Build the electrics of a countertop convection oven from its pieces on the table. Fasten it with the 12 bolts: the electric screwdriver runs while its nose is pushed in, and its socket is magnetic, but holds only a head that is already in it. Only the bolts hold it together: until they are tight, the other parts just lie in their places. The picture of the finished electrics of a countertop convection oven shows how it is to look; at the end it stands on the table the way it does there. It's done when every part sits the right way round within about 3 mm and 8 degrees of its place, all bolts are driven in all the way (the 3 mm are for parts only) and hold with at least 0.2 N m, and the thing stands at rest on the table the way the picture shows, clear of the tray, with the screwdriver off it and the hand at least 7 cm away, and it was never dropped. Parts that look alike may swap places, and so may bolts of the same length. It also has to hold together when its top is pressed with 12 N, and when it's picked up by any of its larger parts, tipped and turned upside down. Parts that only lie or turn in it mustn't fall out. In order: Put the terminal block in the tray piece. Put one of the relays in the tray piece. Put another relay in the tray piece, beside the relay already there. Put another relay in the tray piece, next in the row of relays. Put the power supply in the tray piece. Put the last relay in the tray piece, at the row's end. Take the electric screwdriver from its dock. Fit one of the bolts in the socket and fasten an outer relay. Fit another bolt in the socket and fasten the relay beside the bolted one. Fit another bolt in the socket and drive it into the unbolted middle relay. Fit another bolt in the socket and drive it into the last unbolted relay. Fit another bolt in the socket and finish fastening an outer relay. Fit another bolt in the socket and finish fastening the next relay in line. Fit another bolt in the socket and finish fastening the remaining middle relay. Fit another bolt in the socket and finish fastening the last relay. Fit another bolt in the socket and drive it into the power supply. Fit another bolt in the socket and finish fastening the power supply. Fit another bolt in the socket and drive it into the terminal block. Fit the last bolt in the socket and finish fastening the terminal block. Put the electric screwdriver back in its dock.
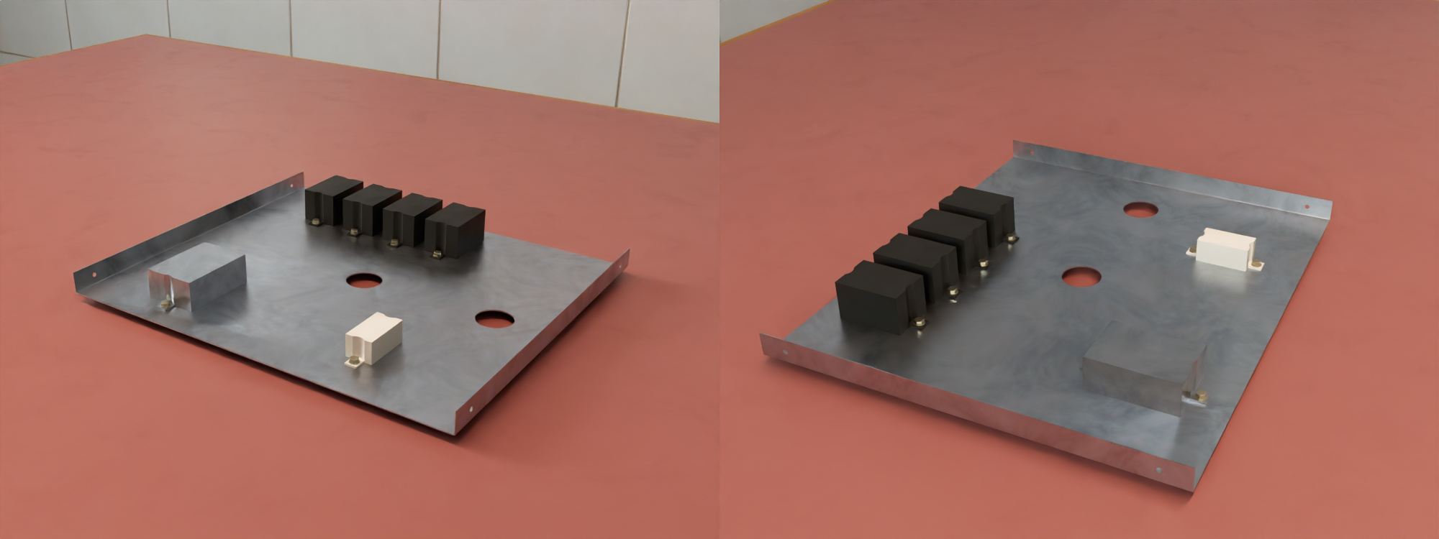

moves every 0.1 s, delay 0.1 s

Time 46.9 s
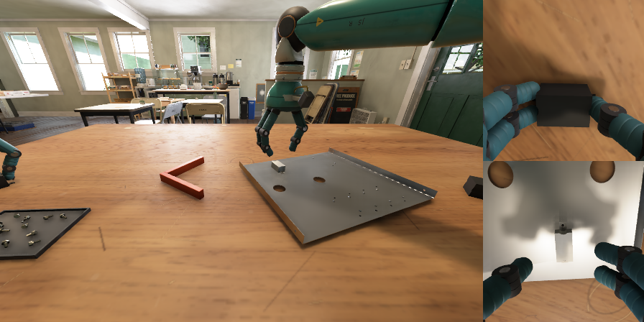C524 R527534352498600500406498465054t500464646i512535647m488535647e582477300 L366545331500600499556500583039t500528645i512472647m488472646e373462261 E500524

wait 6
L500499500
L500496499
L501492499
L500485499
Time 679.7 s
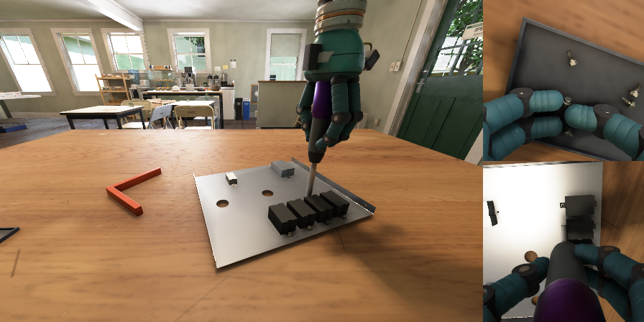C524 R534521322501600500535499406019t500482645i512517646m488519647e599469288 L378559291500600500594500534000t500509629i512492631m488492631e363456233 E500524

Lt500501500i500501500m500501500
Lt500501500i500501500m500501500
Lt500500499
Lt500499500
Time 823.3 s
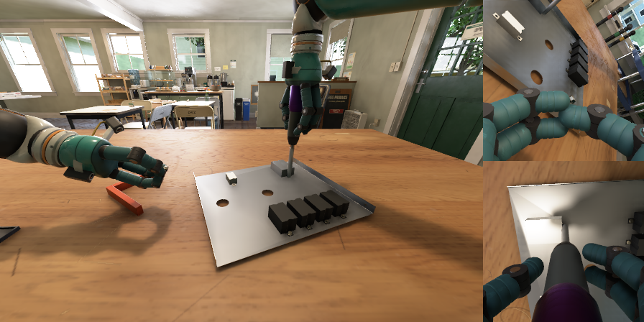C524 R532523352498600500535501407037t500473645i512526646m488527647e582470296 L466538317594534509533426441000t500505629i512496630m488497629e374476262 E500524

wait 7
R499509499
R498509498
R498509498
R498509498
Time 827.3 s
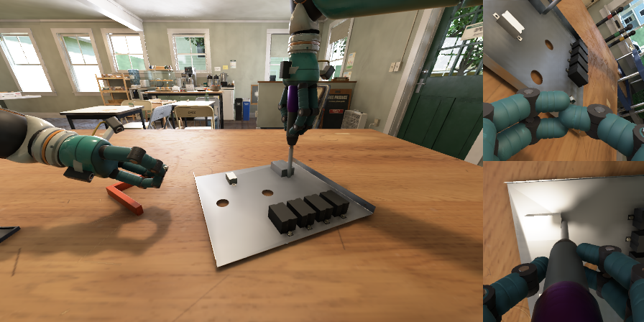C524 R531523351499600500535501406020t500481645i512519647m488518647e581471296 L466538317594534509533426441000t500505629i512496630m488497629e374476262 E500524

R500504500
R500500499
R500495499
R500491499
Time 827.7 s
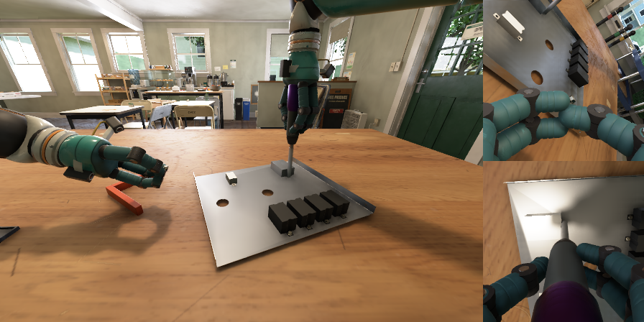C524 R531523351499600499535500406020t500481645i512519647m488518647e581470296 L466537317594534509533426441000t500505629i512496630m488497629e374476262 E500524

R499481499500499500500
R496471498500497501500
R489471494500490502500
R480473487500482504500
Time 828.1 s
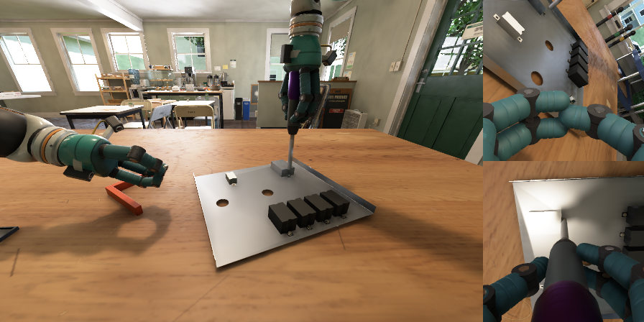C524 R530515351498600500537500407020t500481645i512519647m488518647e581466296 L466537317594534509533426441000t500505629i512496630m488497629e374475262 E500524

R471476480500474506500
R466481474500469507500
R463483471501467508500
R461482471503466508500
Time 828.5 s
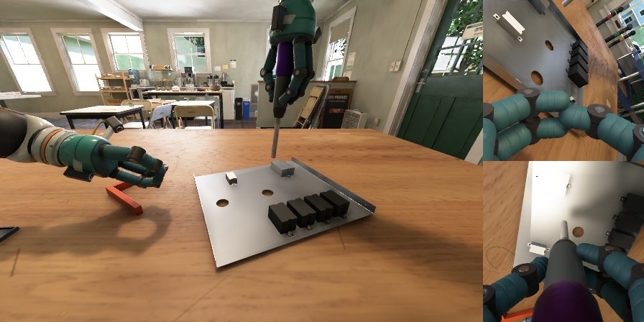C524 R518505343490600498568505426020t500481645i512519647m488517647e579463296 L466537317594534509533426441000t500505629i512496630m488497629e374476262 E500524

R462481472504466509500
R463480473504466509500
R464480474505467509500
R462481473506466509500
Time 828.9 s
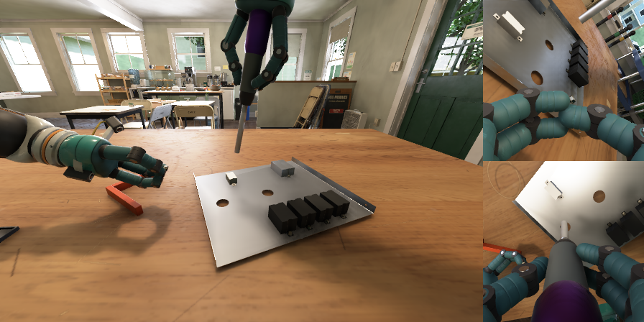C524 R501497330479598496594518470020t500481645i512519647m488517647e576462297 L466537317594534509533426441000t500505629i512496630m488497629e374476262 E500524

R464486475506468509500
R468491480505474508500
R475500486504481506500
R483509492503489504500
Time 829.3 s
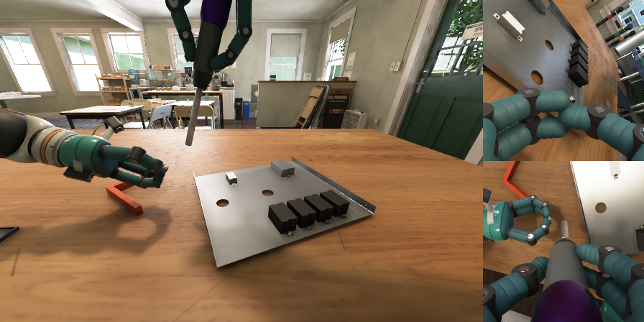C524 R486491320470595492594531516020t500481645i512519647m488517647e569462298 L466538317594534509533426441000t500505629i512496630m488497629e374476262 E500524

R490514497501496502500
R494512499
R496508499
hold
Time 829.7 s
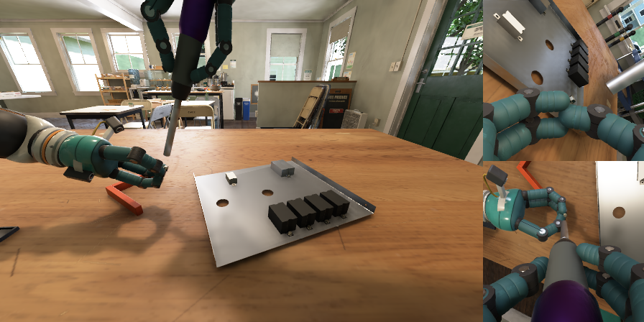C524 R480495317467594491590534527020t500481645i512519647m488517647e566466299 L466538317594534509533426441000t500505629i512496630m488497629e374476262 E500524

hold
hold
Rm500475488
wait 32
R500500501
R499502502
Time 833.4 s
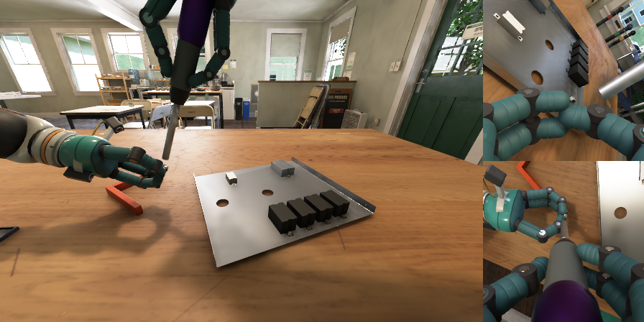C524 R480497317467594491590534526020t500481645i512519647m488517647e566466299 L466538317594534509533426441000t500505629i512496630m488497629e374476262 E500524

R499503503
R499503504
R499503503
R498505501
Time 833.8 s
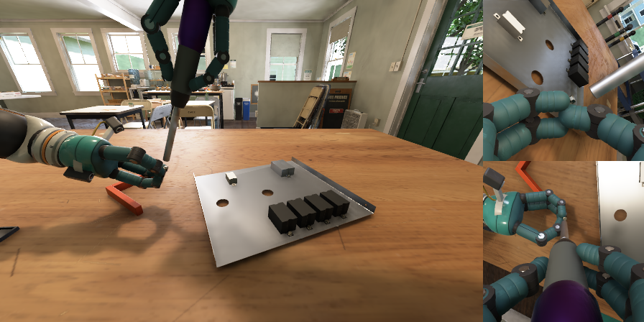C524 R479498318467594491590534526020t500481645i512519647m488517647e565467299 L466538317594534509533426441000t500505629i512496630m488497629e374476262 E500524

R497505499
R498504500
R499502500
R499502500
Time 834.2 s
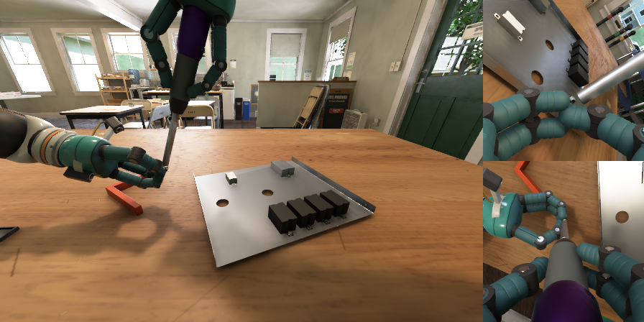C524 R478500319467594491590534526020t500481645i512519647m488517647e564468299 L466538317594534509533426441000t500505629i512496630m488497629e374476262 E500524

R499501500501498500500
R500501500502494500500
R500500500506484500500 L500499500
R500500500510472501500
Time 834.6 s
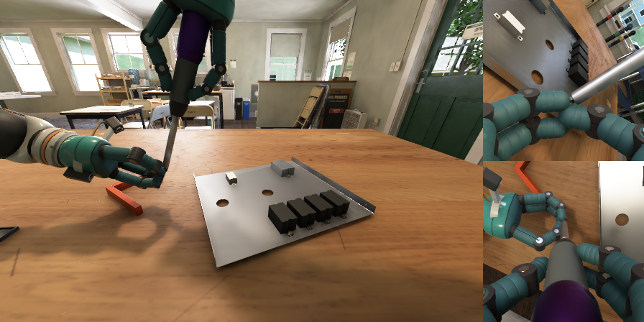C524 R478501319467594492589534531020t500481645i512519647m488517647e564468299 L466538317594534509533426441000t500505629i512496630m488497629e374476262 E500524

R500500499513463501500
R501500499514461501500
R501499500507481501500
R501499500495513500500 Lm500502499
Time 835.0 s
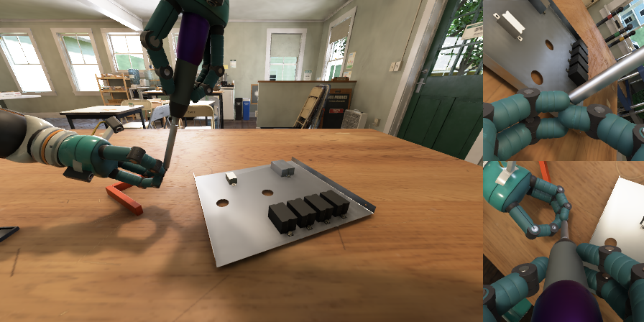C524 R478502319470595493562525574020t500481645i512519647m488517647e563468299 L466537317594534509533426441000t500505629i512496630m488497629e374476262 E500524

R501499500487535499500
R500499500484544498500
R499499500482547498500
R499500500482547498500 Li500503498
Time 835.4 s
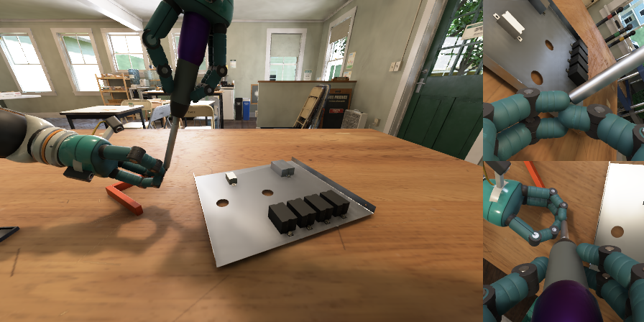C524 R478501319468594492586532540020t500481645i512519647m488517647e564468299 L466537317594534509533426441000t500505629i512496630m488497630e374476262 E500524

R499500500483546498500 Lt500498499i500502499m500501500
R500500500484544498500
R500500500490525499500 Lm500502499
R500499500501496500500 Lt500497498i500503499
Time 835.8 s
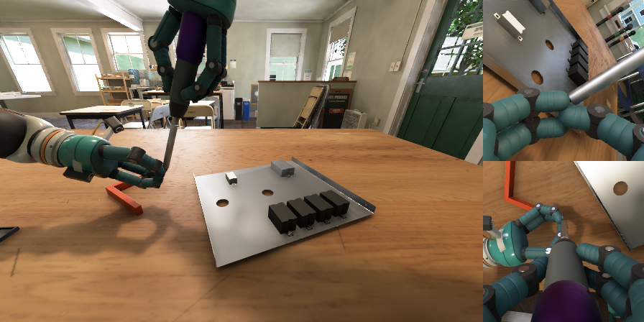C524 R478502319465593492590531469020t500481645i512519647m488517647e566468299 L466538317594534509533426441000t500505629i512496630m488496630e374476262 E500524

R500499500505485500500 Li500503498
R500499500503491500500
hold
hold
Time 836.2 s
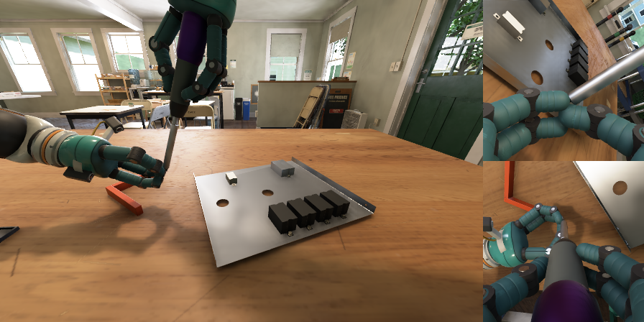C524 R478501319465593491592532477020t500481645i512519647m488517647e565468299 L466538317594534509533426441000t500505629i512496630m488496630e374476262 E500524

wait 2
Lt500498499i500502499
Lt500499499m500501499
L500501500i500501500m500501500
L500503500
L499506500
L498508500t500499500m500501500e500509498
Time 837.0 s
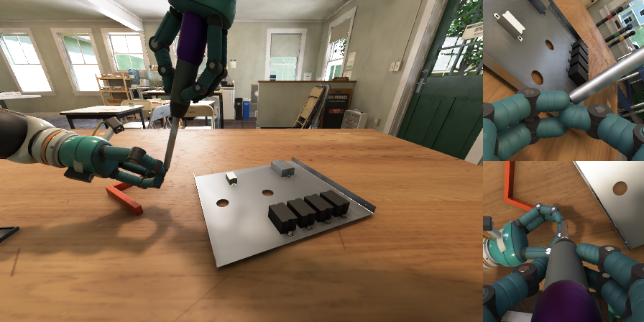C524 R478502319465593491592532477020t500481645i512519647m488517647e565468299 L466538317594534509533426441000t500506629i512496631m488496630e374476262 E500524

L497508499
L496508499m500500499
L498505499i500499500m500500499
L500502500
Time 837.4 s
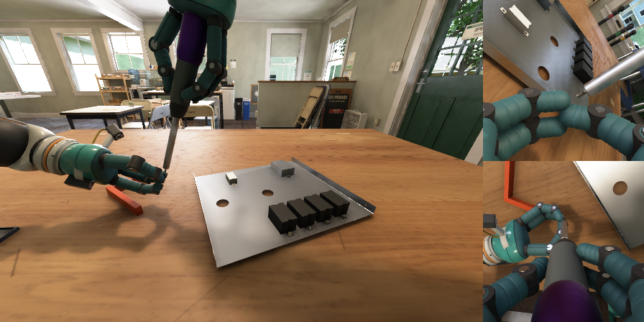C524 R478502319465593491592532477020t500481645i512519647m488517647e565468299 L465541317594534509533426441000t500505629i512497630m488496631e374479261 E500524

Lm500501500
hold
hold
hold
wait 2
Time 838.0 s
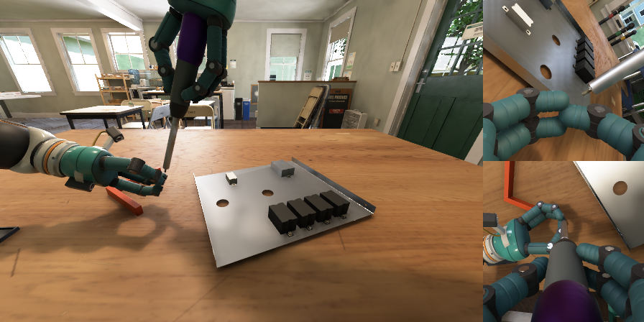C524 R478502319465593491592532477020t500481645i512519647m488517647e565468299 L465542317594534509533426441000t500505629i512496631m488496631e375480261 E500524

hold
hold
hold
hold
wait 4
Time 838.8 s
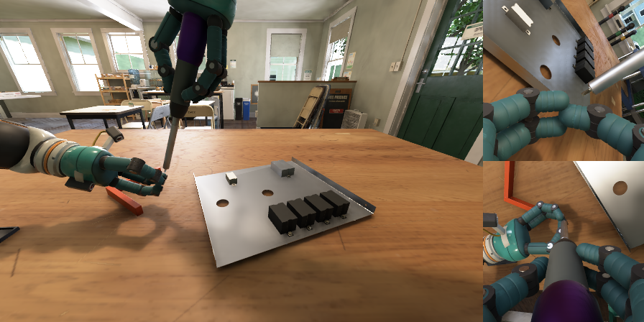C524 R478502319465593491592532477020t500481645i512519647m488517647e565468299 L465542317594534509533426441000t500505629i512496631m488496631e375480261 E500524

hold
hold
hold
hold
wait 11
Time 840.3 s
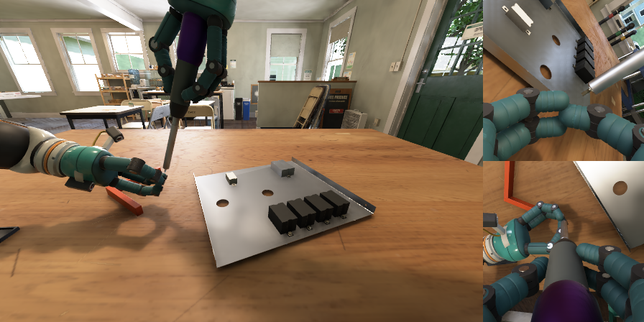C524 R478502319465593491592532477020t500481645i512519647m488517647e565468299 L465542317594534509533426441000t500505629i512496631m488496631e375480261 E500524

hold
hold
hold
hold
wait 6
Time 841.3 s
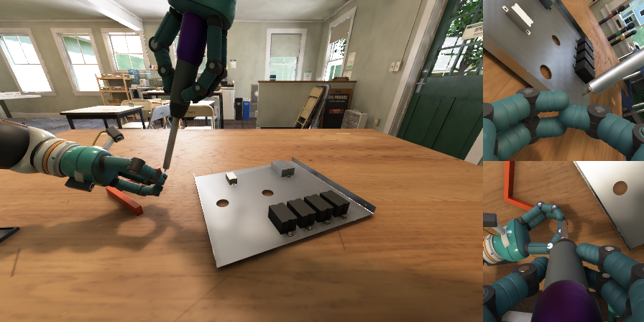C524 R478502319465593491592532477020t500481645i512519647m488517647e565468299 L465542317594534509533426441000t500505629i512496631m488496631e375480261 E500524

hold
hold
hold
hold
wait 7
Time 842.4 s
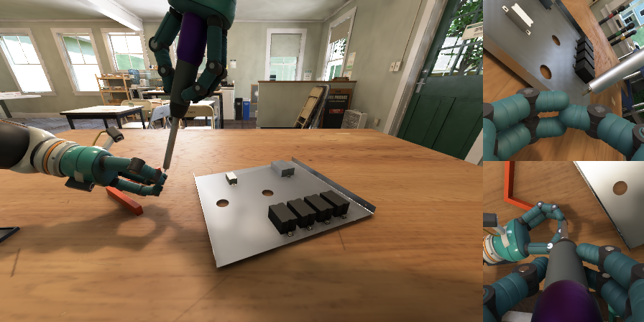C524 R478502319465593491592532477020t500481645i512519647m488517647e565468299 L465542317594534509533426441000t500505629i512496631m488496631e375480261 E500524

hold
hold
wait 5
R501499501 L498500499498499500500t500501500
R505499504500503499500 L493502499493496501500t500502500i500498500m500499500
